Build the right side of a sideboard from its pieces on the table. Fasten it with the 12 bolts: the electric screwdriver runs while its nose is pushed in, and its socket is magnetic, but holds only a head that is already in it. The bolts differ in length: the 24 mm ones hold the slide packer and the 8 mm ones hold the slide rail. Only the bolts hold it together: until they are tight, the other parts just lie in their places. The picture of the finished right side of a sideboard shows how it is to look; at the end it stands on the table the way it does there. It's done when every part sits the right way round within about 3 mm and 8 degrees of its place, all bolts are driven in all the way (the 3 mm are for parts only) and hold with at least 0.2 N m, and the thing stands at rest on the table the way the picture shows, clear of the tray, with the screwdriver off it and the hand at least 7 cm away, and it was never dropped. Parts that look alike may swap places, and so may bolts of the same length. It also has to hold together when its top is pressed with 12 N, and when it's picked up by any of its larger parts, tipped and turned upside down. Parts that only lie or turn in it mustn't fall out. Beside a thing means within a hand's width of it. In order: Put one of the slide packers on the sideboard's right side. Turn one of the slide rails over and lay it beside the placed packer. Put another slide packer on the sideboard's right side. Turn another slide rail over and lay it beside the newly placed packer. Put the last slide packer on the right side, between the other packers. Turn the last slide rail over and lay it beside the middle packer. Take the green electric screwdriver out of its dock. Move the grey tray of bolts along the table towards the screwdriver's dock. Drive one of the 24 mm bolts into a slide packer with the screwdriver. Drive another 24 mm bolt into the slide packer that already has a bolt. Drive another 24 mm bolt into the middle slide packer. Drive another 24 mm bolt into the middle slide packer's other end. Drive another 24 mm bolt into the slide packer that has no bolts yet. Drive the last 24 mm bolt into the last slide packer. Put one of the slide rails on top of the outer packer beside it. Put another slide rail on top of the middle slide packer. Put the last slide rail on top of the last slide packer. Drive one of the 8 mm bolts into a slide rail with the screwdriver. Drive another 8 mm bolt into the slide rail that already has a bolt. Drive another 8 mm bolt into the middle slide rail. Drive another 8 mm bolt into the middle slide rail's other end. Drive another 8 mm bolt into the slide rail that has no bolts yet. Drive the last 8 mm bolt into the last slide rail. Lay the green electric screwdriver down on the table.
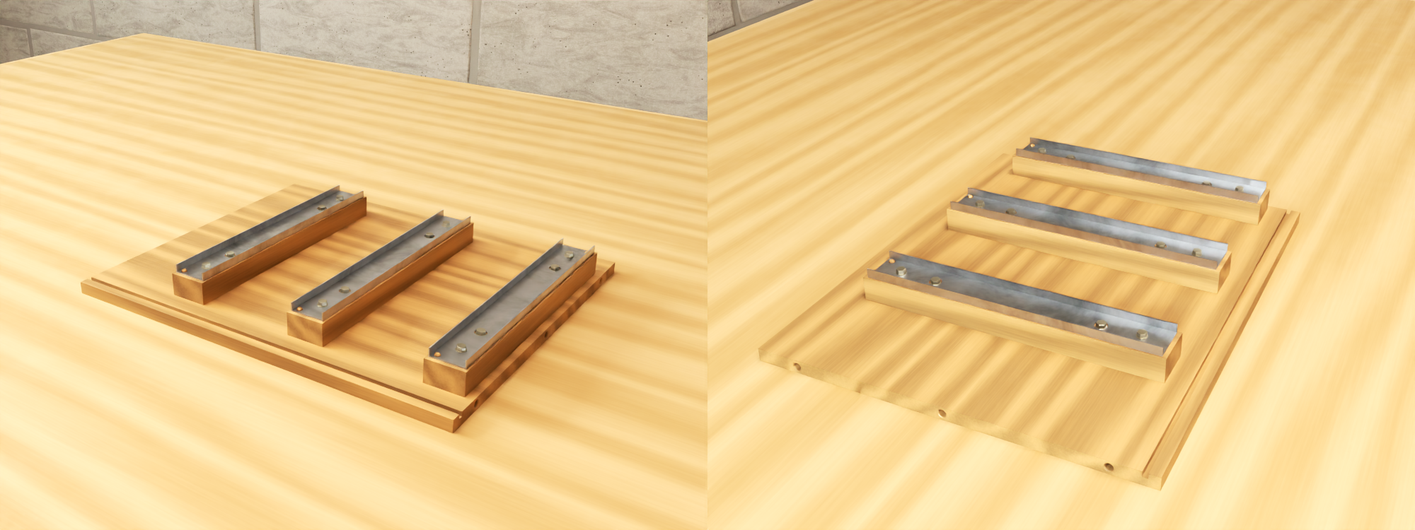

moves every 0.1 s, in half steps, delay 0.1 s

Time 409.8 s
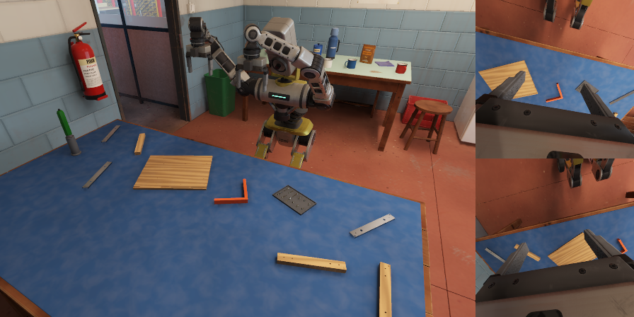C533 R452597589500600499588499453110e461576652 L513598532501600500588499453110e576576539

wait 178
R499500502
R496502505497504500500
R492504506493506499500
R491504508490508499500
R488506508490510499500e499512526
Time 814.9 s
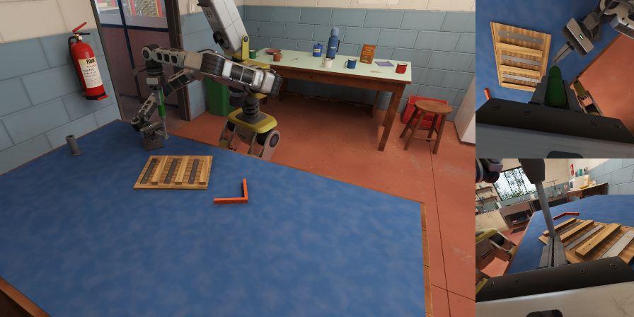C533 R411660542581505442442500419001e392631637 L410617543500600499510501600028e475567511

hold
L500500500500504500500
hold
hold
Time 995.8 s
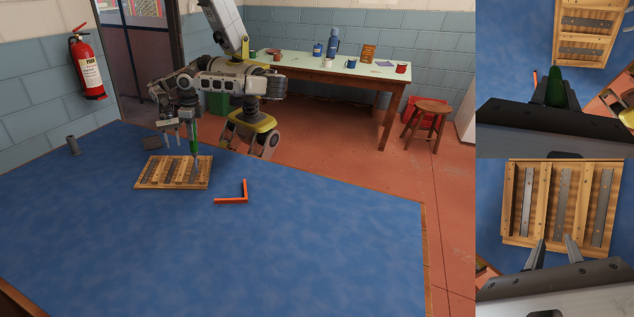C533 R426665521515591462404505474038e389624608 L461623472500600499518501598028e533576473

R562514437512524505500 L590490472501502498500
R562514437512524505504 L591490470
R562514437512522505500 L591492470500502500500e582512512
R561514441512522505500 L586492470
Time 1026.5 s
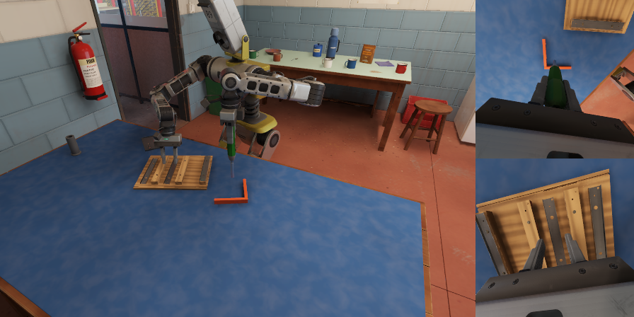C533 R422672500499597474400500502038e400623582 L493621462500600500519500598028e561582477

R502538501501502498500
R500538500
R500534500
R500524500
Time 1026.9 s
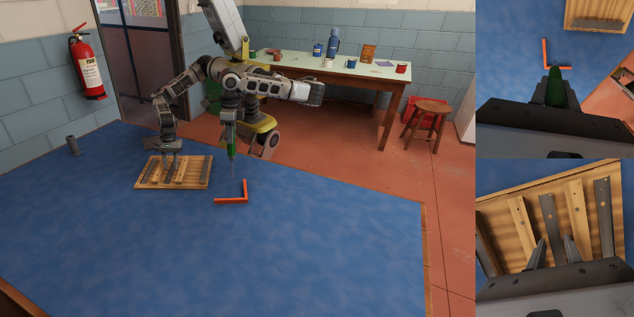C533 R422679500500597475400500503034e401626583 L493621462500600500519500598028e561582477

hold
R502502501
R500500500500500500503
hold
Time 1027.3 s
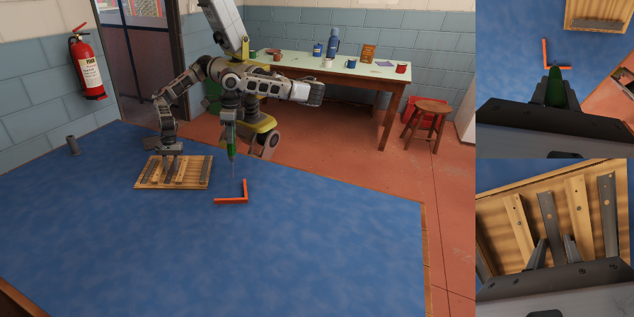C533 R422681500500597475400500503034e402627583 L493621462500600500519500598028e561582477

R500498500500500500497
R500498500500500500463
hold
hold
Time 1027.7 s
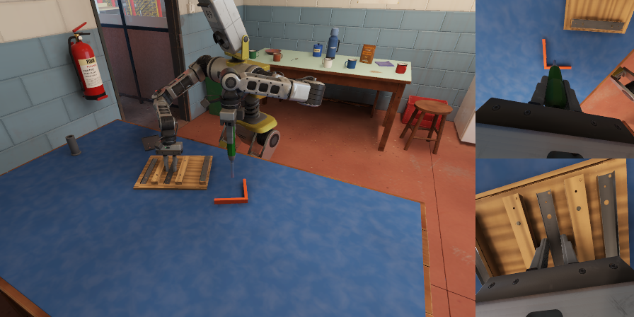C533 R422681500500597475400500503024e402627583 L493621462500600500519500598028e561582477

hold
hold
R502500501
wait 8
R500498500
R500484500
R500466500
R504446501
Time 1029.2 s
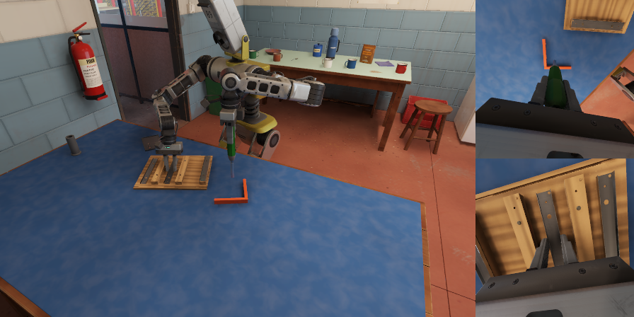C533 R422680500500597475400500503024e401626583 L492621462500600500519500598028e561582477

R513434500
R537446500
R557464498500498500500e515496479
R554480499
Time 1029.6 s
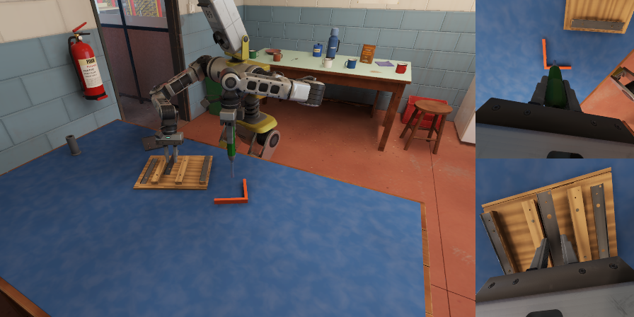C533 R426668500500597475400500503024e400621581 L492621462500600500519500598028e561582477

R540490500
R521498500
hold
hold
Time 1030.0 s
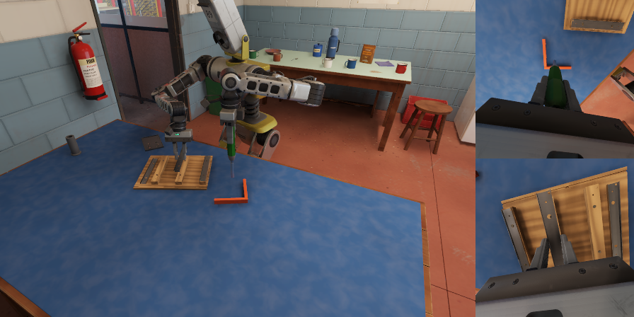C533 R435665500500597475400500502024e403622577 L493621462500600500519500598028e561582477

R500500500
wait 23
R500510500
R498528499
R498542499
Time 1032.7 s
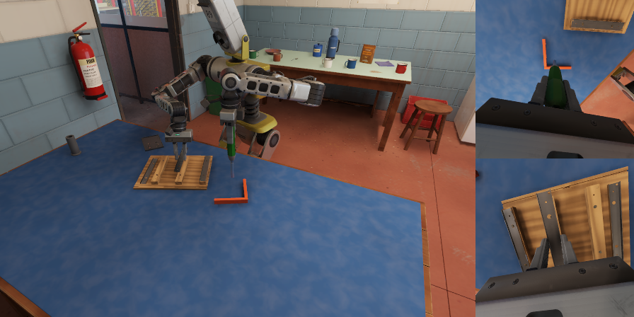C533 R435666500500597475400500502024e404622578 L493621462500600500519500598028e561582477

R500544500
R502538501
R502528501
R500514500
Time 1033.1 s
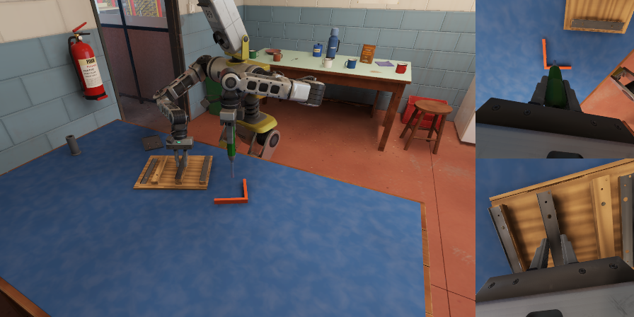C533 R435675500500597475400500502024e405626579 L493621462500600500519500598028e561582477

R502506501
R500502503
R497500503
R496502502
R497502497
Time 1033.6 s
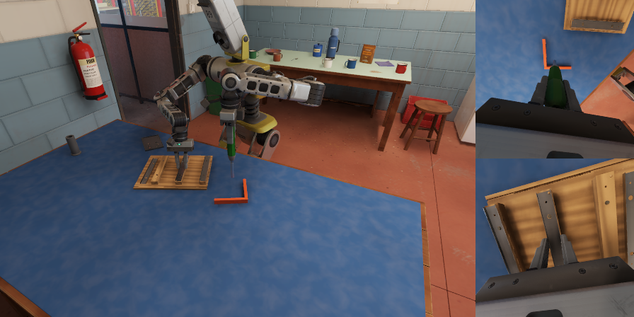C533 R435677500500597475400500502024e405627579 L493621462500600500519500598028e561582477

R498502496
R503502497
R503502500
R502502504
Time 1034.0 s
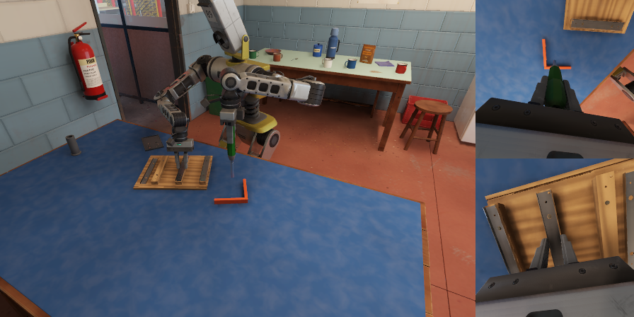C533 R435677500500597475400500502024e405627579 L493621463500600500519500598028e561582477

R499504504
R495504503
R496504499
R498504496
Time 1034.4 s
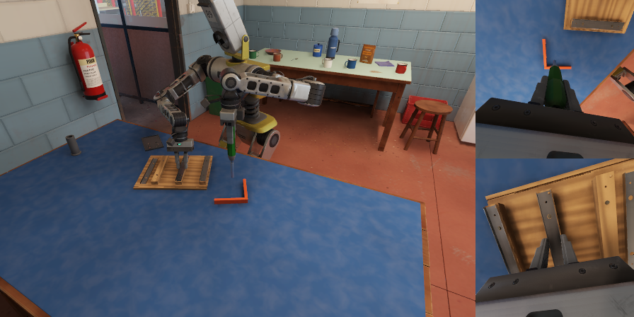C533 R435677500500597475400500502024e405627579 L493621462500600500519500598028e561582477

R501506496
R503506500
R502504501
R500504500
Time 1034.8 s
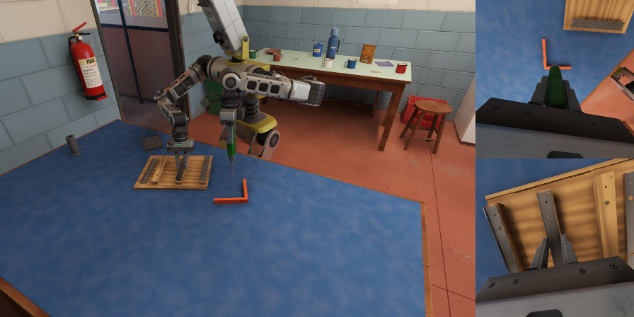C533 R435677500500597475400500502024e405627579 L492621463500600500519500598028e561582477

hold
R498504499
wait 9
R498504499500500500514
R498504499500500500507
R500502500
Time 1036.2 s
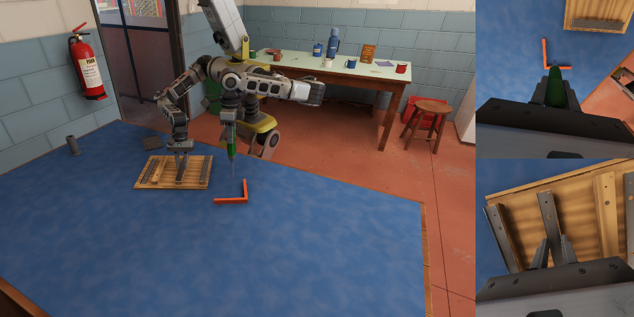C533 R435677500500597475400500502035e405627579 L493621463500600500519500598028e561582477

R502492501
R499484502
R499486492506500500500
R498494480513500500484
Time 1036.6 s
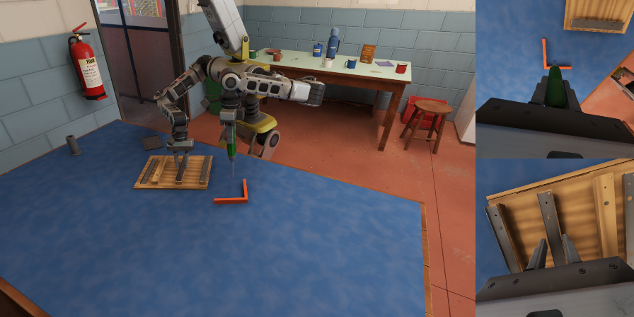C533 R435676500500597475400500502031e405626579 L493621462500600500519500598028e561582477

R499496465521500500500
R498496456527500499500
R501496459524500500500
R500498469518500500500
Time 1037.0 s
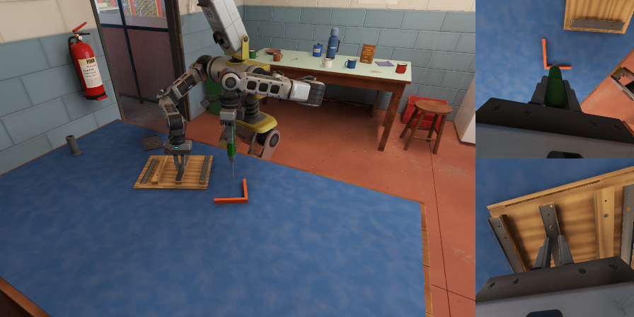C533 R435675493500600490400500502015e414621567 L492621462500600500519500598028e561582477

R499502483511500499500
R498504493
R498508499
R500508500
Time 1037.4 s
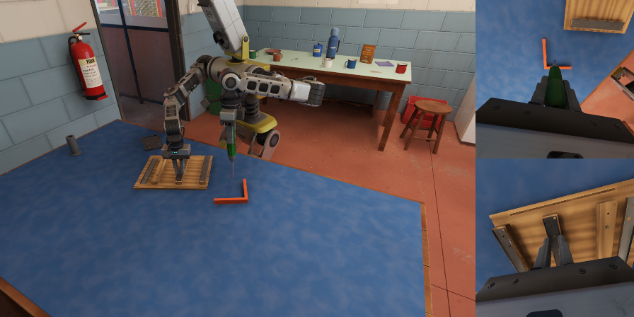C533 R435675488501600500400501502015e424617560 L493621462500600500519500598028e561582477

R500508500
R500508500
hold
hold
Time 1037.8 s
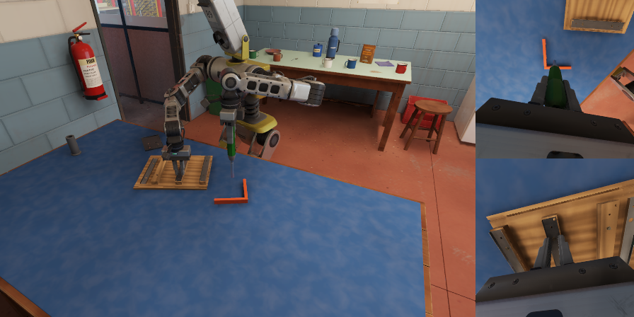C533 R435676488501600499400501502015e424617560 L493620463500600500519500598028e561582477

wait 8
R500500500
R500498500500500500497
hold
hold
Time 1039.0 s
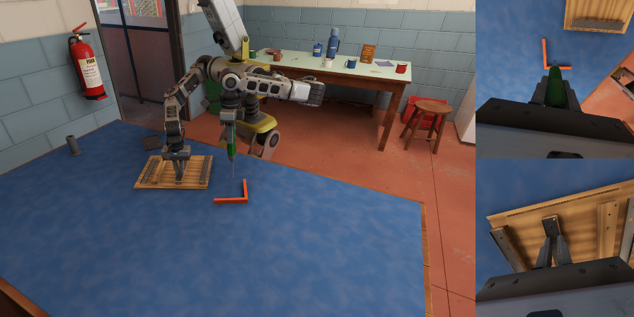C533 R435676488501600499400501502012e424617560 L493621462500600500519500598028e561582477

R499500502500500500488
hold
R502502501
R503504500
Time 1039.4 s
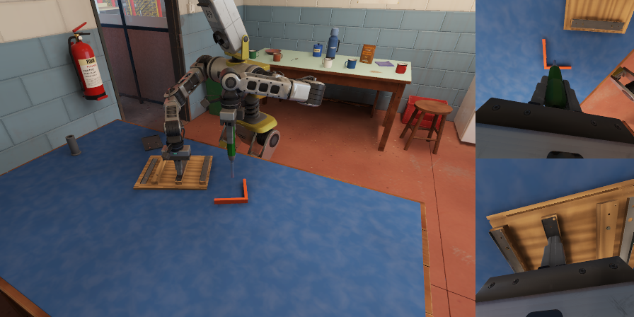C533 R435676488501600499400501502000e424617560 L493621462500600500519500598028e561582477

R500506500
R500506500
R500504500
R500504500
hold
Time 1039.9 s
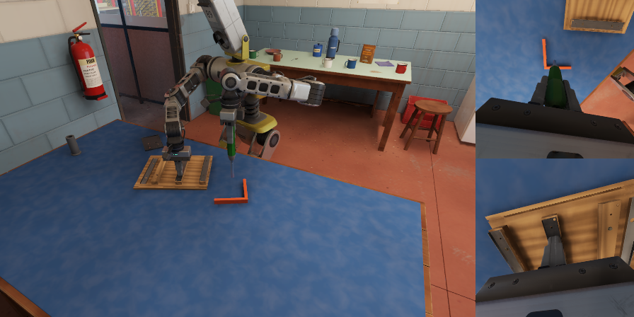C533 R435677488500600499400500502000e424618560 L493621463500600500519500598028e561582477

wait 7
R500498500
R500486500
R501482511
R501488530
R500498550500500500515
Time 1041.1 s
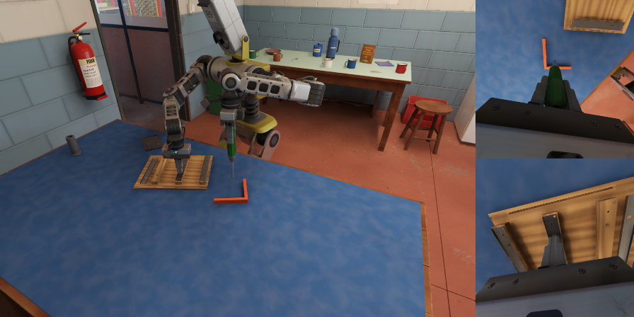C533 R435674490500600499400500502000e422617561 L493621462500600500519500598028e561582477

R501500569
R501500582
R503500586
R502500575
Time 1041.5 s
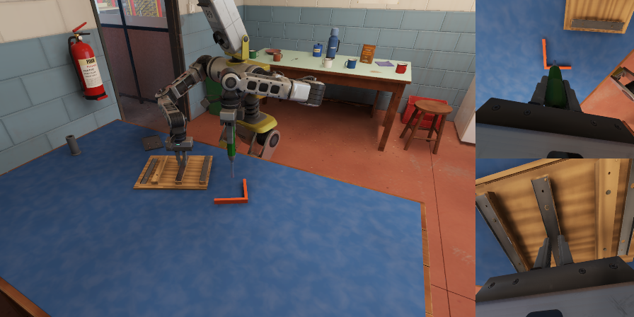C533 R435674506500600499400500502015e410622571 L493621462500600500519500598028e561582477

R500500558
R500502537e485514527
R501506517
R502508504
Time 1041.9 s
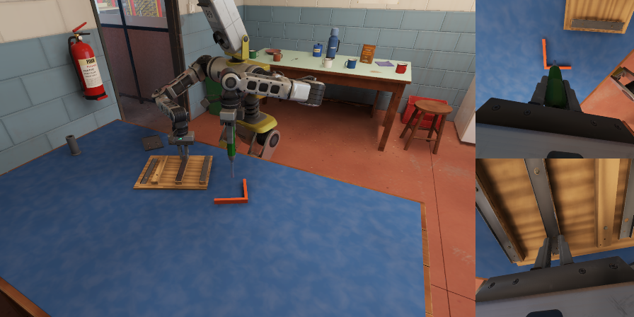C533 R436675517500600499400500502015e402625581 L493621462500600500519500598028e561582477

R498508499
R498508499
R500508500
R500506500
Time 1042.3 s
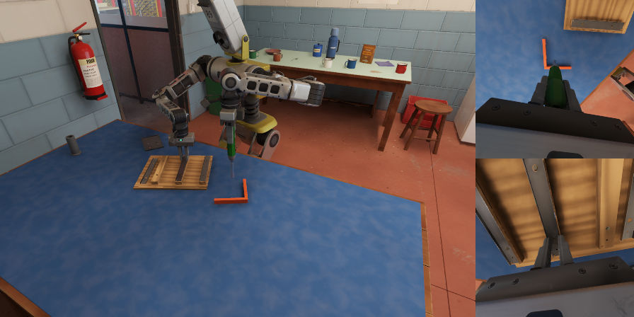C533 R435676517500600499400500502015e403626581 L493621462500600500519500598028e561582477

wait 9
R500500500
R500498500500500500497
hold
hold
